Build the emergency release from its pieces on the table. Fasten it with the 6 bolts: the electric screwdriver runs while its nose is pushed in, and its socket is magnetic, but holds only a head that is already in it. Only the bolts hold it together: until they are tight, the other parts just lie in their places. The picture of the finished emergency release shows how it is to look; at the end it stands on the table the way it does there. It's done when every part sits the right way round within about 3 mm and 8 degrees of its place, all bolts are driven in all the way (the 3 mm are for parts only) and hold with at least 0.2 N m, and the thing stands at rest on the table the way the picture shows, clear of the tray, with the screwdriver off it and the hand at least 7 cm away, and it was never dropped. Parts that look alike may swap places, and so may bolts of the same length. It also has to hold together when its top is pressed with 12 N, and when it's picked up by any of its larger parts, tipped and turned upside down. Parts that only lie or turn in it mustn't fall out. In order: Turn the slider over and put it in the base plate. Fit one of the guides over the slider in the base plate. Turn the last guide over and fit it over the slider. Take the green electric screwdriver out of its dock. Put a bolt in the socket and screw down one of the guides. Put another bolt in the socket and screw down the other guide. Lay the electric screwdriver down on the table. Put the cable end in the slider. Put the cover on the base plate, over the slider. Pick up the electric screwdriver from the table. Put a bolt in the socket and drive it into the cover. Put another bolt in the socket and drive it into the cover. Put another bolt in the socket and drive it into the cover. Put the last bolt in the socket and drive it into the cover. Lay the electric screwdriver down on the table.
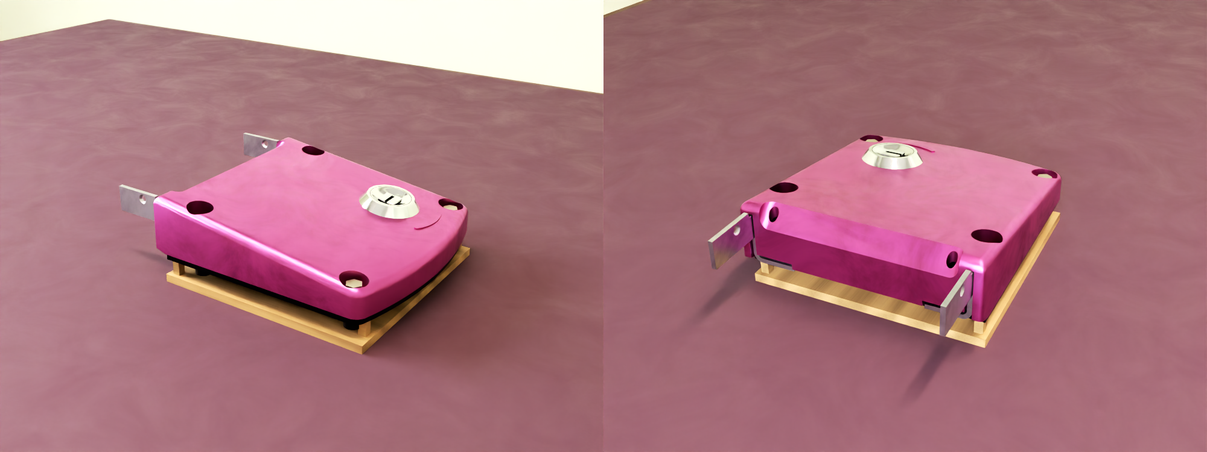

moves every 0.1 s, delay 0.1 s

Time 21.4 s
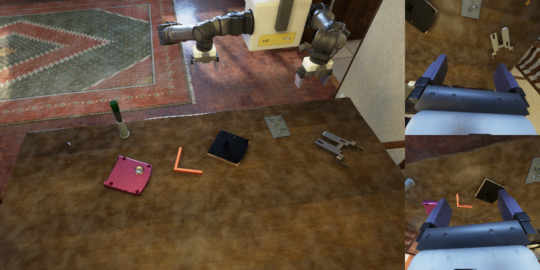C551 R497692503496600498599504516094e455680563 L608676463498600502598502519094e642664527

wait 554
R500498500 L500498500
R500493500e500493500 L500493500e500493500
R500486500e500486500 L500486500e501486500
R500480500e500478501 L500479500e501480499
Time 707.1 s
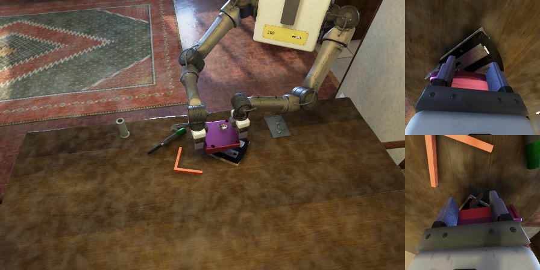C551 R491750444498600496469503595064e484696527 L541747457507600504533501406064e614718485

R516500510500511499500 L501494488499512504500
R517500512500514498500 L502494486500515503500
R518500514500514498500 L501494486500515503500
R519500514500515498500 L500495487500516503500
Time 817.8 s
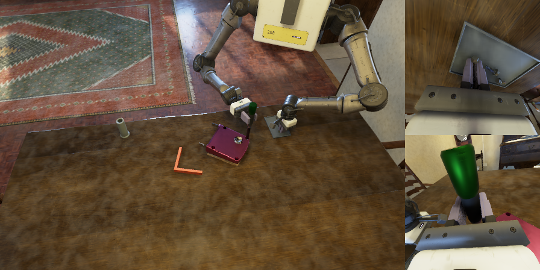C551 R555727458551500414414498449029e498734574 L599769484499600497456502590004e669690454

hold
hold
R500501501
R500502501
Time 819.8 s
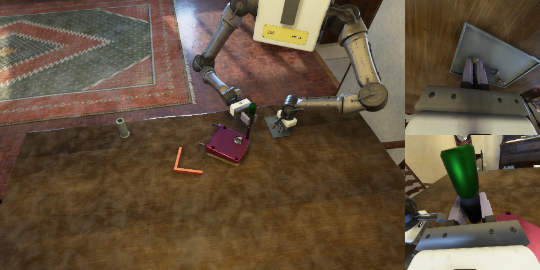C551 R555728458551500414414498449029e498734574 L599769484499600497456502590004e669690454

R500504501
hold
hold
hold
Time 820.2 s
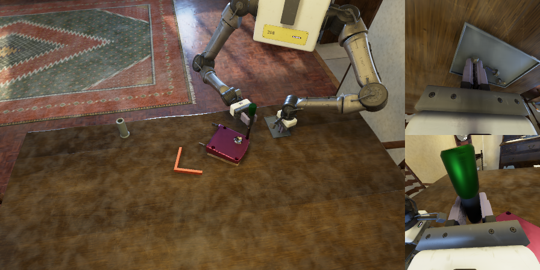C551 R555728458551500414414498449029e498734574 L599769484499600497456502590004e669690454

R500503501
hold
R500503501
hold
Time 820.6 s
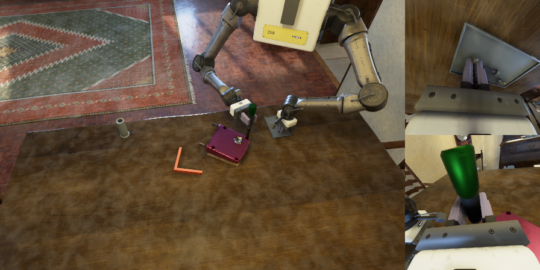C551 R555728458551500414414498449029e498734574 L599769484499600497456502590004e669690454

R500504501
hold
hold
hold
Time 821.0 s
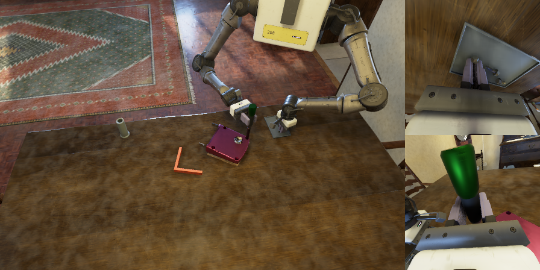C551 R555729458551500414414498449029e498734574 L599769484499600497456502590004e669690454

hold
hold
hold
R500503501
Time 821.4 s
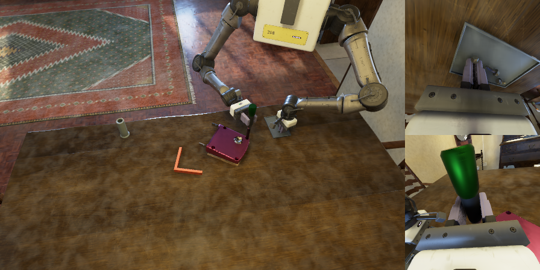C551 R555729458551500414414498449029e498734574 L599769484499600497456502590004e669690454

R500504501
hold
hold
hold
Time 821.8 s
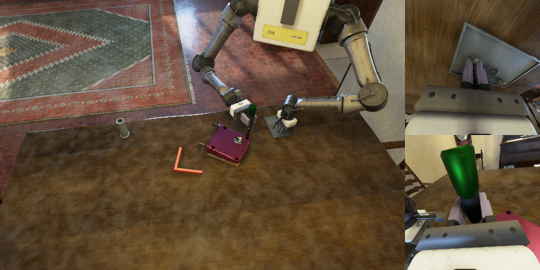C551 R555729458551500414414498449029e498734574 L599769484499600497456502590004e669690454

R500504501
hold
hold
hold
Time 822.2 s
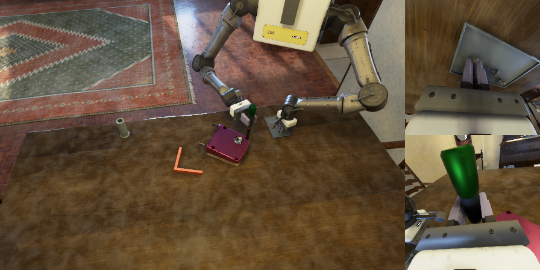C551 R555729458551500414414498449029e498734574 L599769484499600497456502590004e669690454

hold
hold
hold
hold
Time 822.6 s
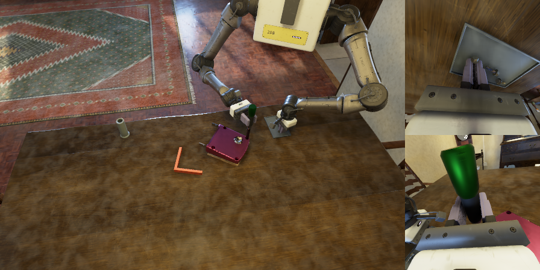C551 R555729458551500414414498449029e497734574 L599769484499600497456502590004e669690454

hold
hold
R500501502
R500498502
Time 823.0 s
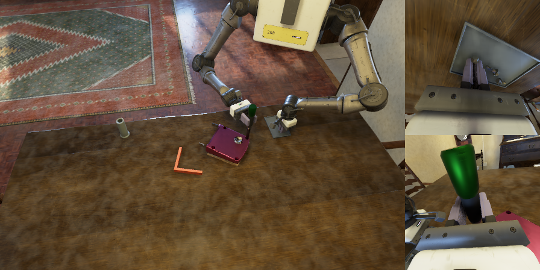C551 R555729458551500414414498449029e498734574 L599769484499600497456502590004e669690454

R500492502
R500485502
R500480502
R500482501
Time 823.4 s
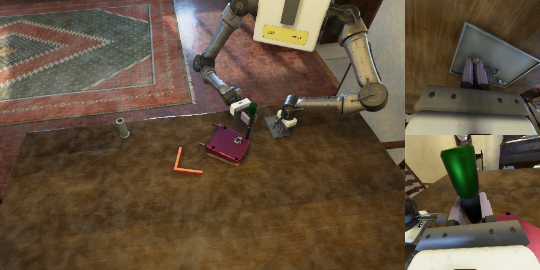C551 R555727459551501414414498449029e499735574 L599769484499600497456502590004e669690454

R499488500
hold
hold
hold
